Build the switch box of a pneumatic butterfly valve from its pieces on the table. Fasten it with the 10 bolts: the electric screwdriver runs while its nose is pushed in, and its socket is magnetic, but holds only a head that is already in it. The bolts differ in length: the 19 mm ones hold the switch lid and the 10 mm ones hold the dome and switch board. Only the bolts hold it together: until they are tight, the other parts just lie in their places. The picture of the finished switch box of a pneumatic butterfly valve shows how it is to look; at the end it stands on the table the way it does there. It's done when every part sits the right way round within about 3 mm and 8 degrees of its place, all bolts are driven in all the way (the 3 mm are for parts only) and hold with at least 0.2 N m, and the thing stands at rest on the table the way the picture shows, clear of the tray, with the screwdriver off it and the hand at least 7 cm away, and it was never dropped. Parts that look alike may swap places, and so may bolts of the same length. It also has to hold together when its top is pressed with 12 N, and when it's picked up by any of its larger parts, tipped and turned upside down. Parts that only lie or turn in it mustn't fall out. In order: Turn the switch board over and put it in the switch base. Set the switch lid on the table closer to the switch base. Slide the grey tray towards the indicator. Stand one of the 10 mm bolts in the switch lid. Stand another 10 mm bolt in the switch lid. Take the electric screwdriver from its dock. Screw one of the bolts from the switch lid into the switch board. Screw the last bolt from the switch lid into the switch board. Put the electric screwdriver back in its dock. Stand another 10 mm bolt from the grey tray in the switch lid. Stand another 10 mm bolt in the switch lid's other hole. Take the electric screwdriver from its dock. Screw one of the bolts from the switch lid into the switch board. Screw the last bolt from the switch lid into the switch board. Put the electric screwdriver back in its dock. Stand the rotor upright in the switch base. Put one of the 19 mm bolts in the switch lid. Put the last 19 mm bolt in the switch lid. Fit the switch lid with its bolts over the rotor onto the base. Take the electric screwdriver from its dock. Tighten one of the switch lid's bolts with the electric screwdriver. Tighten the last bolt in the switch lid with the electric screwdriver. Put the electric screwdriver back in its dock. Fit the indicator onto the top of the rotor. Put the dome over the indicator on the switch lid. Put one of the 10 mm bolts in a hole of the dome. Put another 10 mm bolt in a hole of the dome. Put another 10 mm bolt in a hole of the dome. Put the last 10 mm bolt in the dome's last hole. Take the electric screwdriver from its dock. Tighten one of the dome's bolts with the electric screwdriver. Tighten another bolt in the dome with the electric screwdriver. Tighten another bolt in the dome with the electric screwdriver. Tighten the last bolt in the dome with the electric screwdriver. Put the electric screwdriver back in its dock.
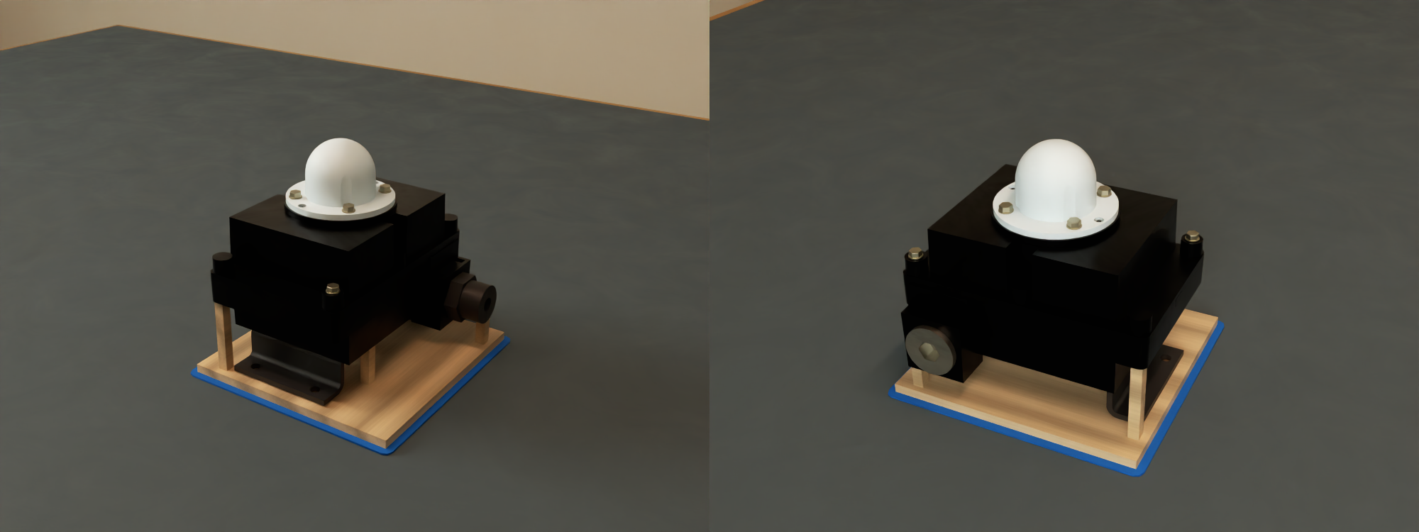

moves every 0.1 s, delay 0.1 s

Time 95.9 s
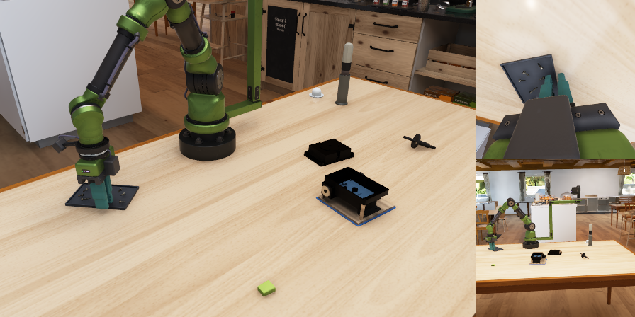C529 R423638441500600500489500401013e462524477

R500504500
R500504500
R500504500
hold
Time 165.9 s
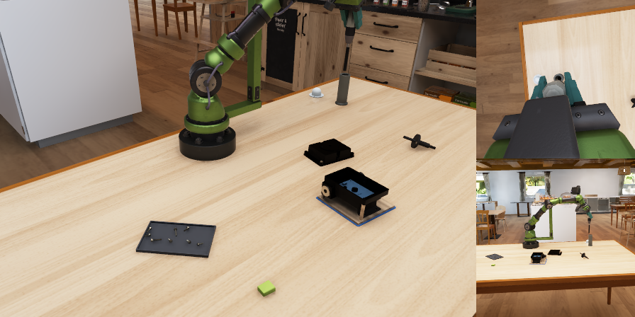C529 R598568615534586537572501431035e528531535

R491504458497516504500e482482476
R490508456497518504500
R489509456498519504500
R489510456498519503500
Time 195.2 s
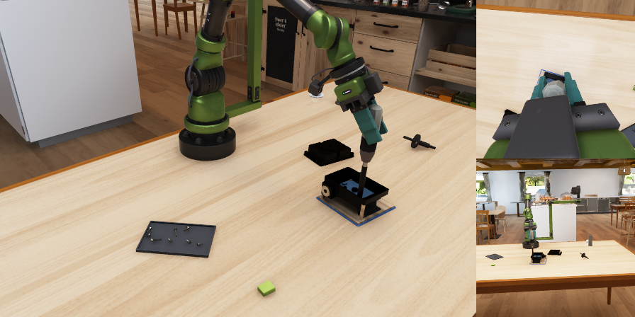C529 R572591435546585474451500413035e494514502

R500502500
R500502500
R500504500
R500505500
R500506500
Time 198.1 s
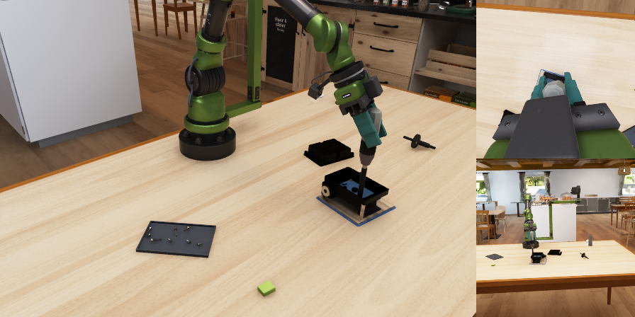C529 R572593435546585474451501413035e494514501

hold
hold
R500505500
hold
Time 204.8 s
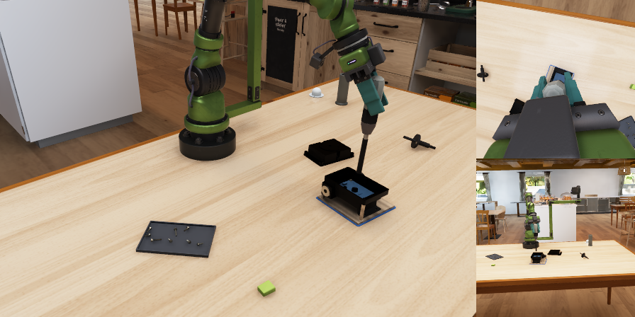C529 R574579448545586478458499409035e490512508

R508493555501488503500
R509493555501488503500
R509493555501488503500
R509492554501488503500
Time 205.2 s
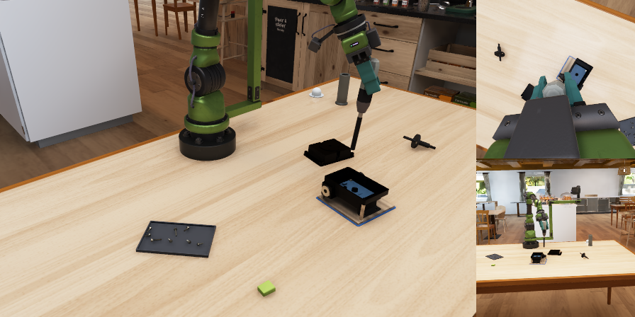C529 R577576471544589487475498403035e485510515

R508494554501488503500
R508495555501488502500
R508495556501488502500
R508494556501488501500
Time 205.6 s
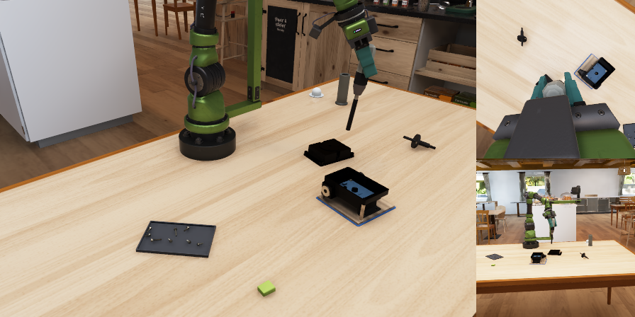C529 R580574495543590496493499400035e482509519

R510494555501488501500
R511494555501487501500
R510495555501487501500
R508496555501488500500
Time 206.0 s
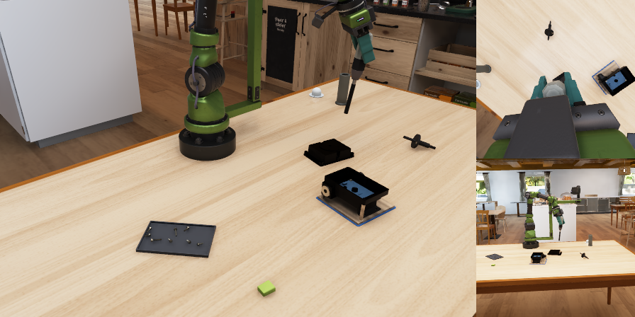C529 R584572519541591504511500401035e483509520

R508495556501488500500
R508495556501487500500
R508495556502487499500
R507496555502488499500
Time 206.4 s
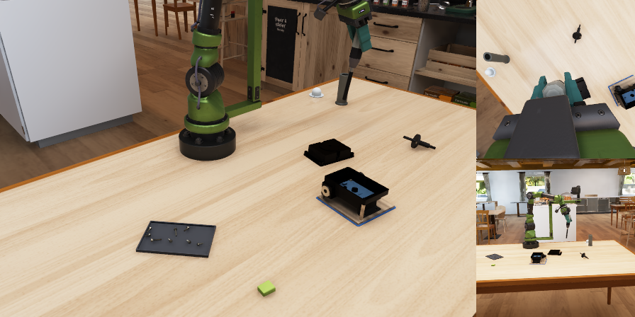C529 R588570543539591513530501404035e488510520

R507496555501488499500
R508497556501488499500
R509497556502488498500
R509497555502488498500
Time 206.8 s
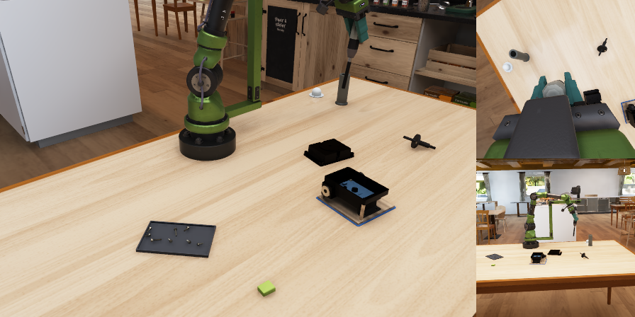C529 R591569567537590521546502411035e497512521

R509496555502488498500
R509496555502488497500
R510497555502488497500
R509498554502488497500e532519517
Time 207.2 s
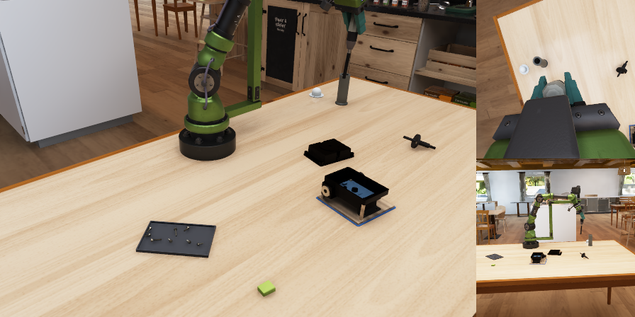C529 R594568591536588530561502421035e510517526

R508500553502488496500e533523517
R508501549502489496500e531525517
R507506541502491497500e527525516
R506512530502494498500e521521511
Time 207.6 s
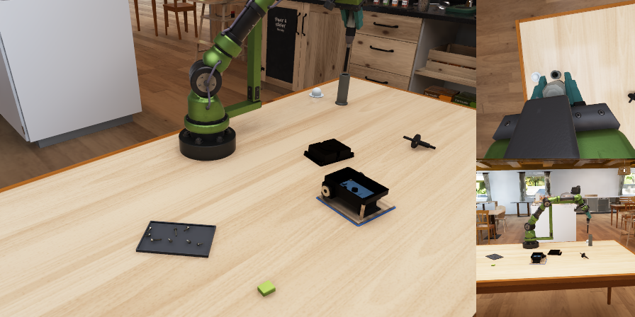C529 R598568613534586538574501432035e524527534

R504519518501496498500
R502525508e510509497
R501532502
R501536500
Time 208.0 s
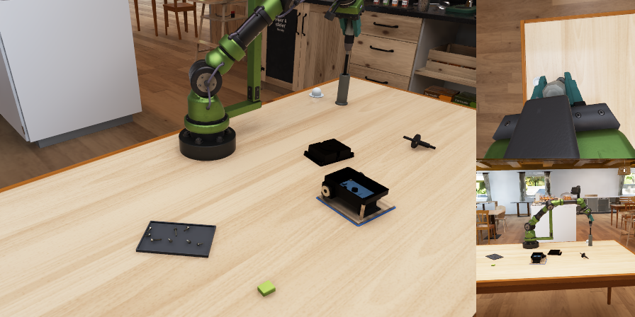C529 R599578620534585541577500436035e530533537

R499537499
R499534498
R500526498
R500519498
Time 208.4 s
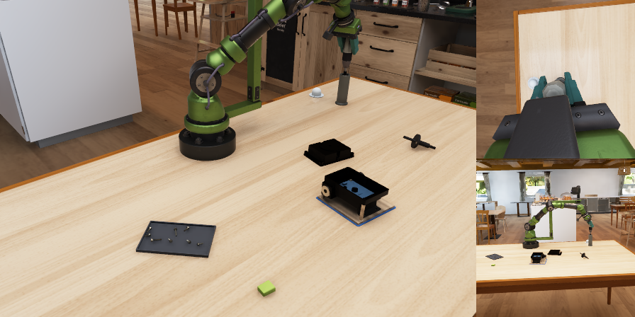C529 R599593620534585541577500436035e533536534

R500511499
R500505500
hold
hold
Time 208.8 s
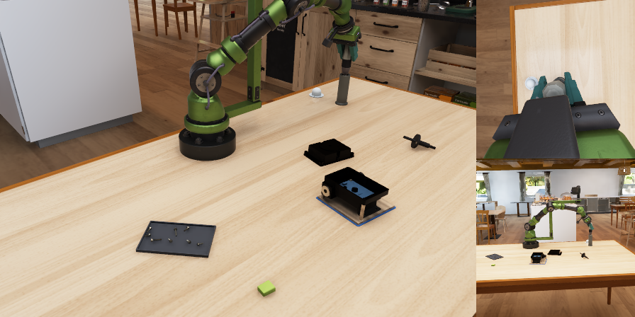C529 R599598620533585541577500436035e534537534

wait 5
R500500500
R500501500
R500503499
R499504499
R500504500
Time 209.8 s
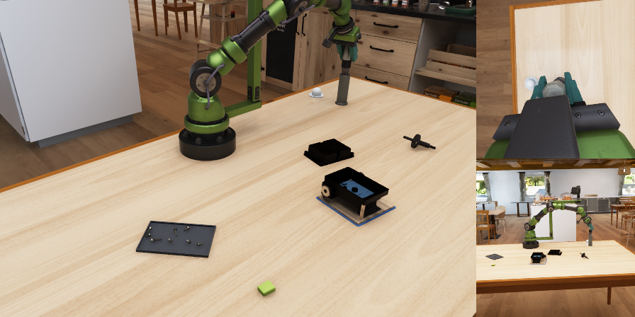C529 R599599620533585541577500436035e534537534

R500503500
hold
R500501499500500500517
R500501500
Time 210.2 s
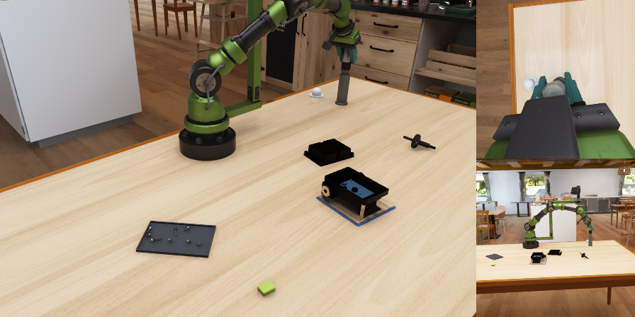C529 R599600620533585541577500436035e535537534

hold
hold
hold
hold
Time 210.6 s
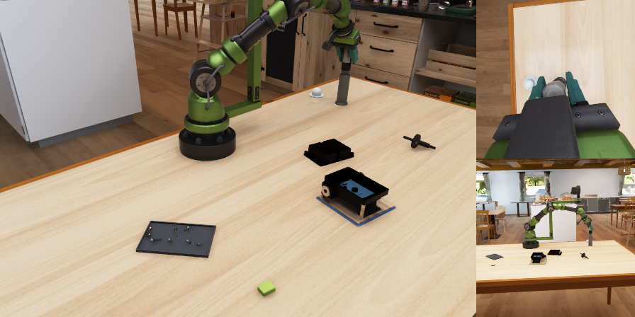C529 R599600620534585541577500436048e535537534

hold
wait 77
R500499500
R500495499
R500488500
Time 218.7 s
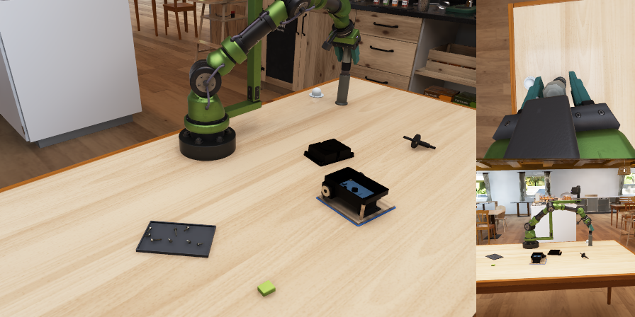C529 R599600620533585541577500436052e535537534

R500479500
R499472501
R500465499
R501462496500501501500
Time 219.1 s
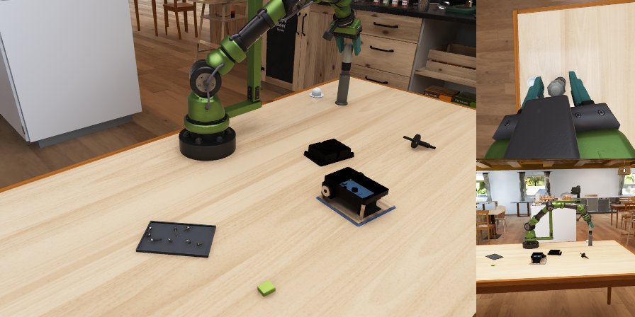C529 R599590620533585541577500436052e533535534

R502467487500504503500
R504478477500506505500
R507490464500510507500
R507501455500513510467
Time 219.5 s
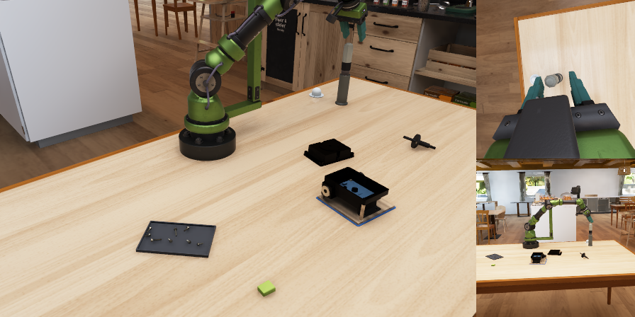C529 R600578613532587539572504431052e530532533

R507507449499514511500e499496476
R506509447499515511500
R505510446499516510500
R503510445498516510500
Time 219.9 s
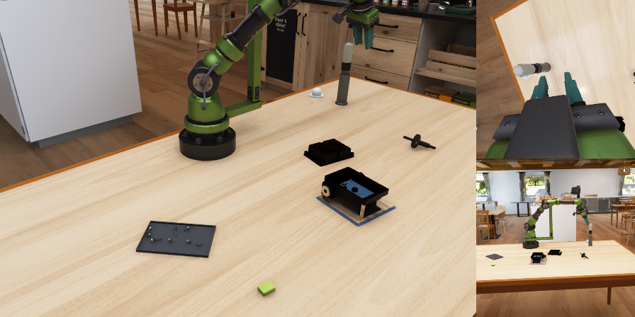C529 R603581591526591532554514417028e529530524

R501510444498516510500
R498509444498516509500
R496509444497516509500
R494509444497516509500
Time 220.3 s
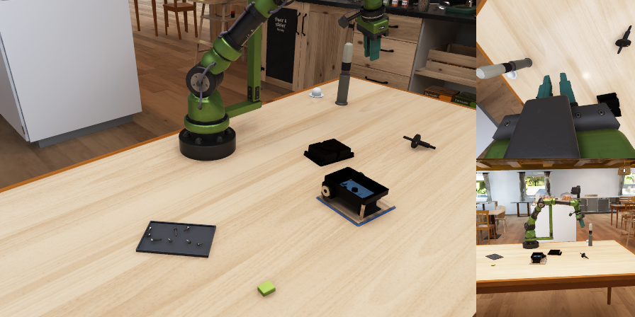C529 R603585566519595524531517406019e525527515

R491509445497516508500
R488510446497517508500
R487511446496517508500e488495485
R485512446496517508500
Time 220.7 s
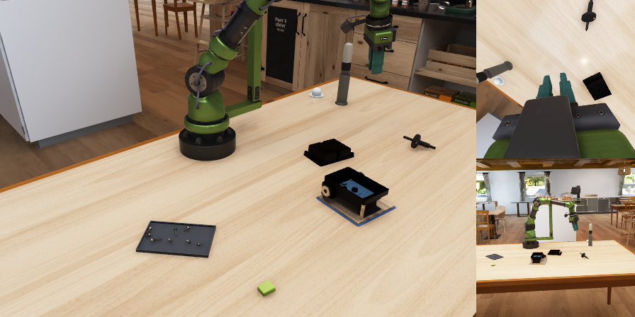C529 R600589543512598516504515401019e520524508

R483512446496517507500
R481512445495517506500
R481512447495517506500
R480513449495517506500
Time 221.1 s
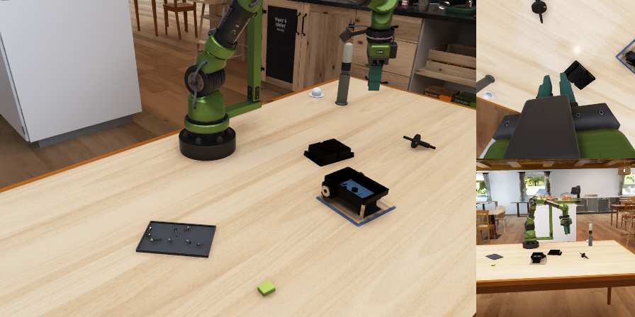C529 R592594519506600507478508403019e514521503

R477512451494517506500
R473510451494518506500
R471510452494518505500
R470511453493517504500
